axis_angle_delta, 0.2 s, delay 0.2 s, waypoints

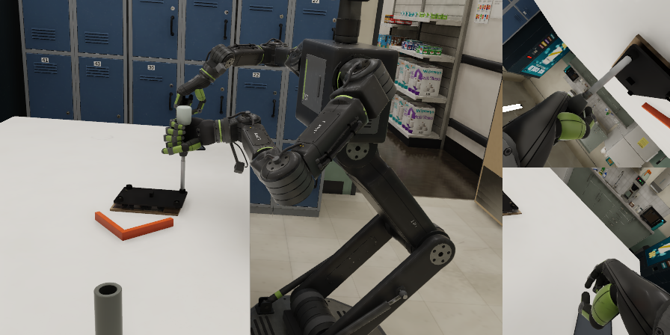R 401 -334 143, 0 0 -100, 100 0 0, 0, tips 17 36 106, 19 58 108, 6 43 74, -10 40 66, -21 39 60. L 504 85 163, 86 51 -6, -49 85 16, 0, tips 35 -64 103, 20 -37 69, 5 -36 69, -9 -31 65, -22 -29 64. Base. Camera 553 1269 507, -22 -92 -31, -98 21 7

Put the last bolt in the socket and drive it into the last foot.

right position: 0.1 0.1 0.0; rotation: -0.04 -0.01 1.00 0.9; gripper: 0.0; thumb: 0.0 0.0 0.0; index: 0.0 0.0 0.0; middle: 0.0 0.0 0.0; ring: 0.0 0.0 0.0; little: 0.0 0.0 0.0
left position: 0.0 0.0 -0.2; rotation: 0.30 0.95 -0.11 0.3; thumb: -0.1 -0.1 0.0; index: 0.1 -0.7 -1.1; middle: 0.1 -0.9 -1.2; ring: -0.1 -1.2 -1.3; little: 0.0 -1.2 -1.6
base: 0.0 0.0 0.1
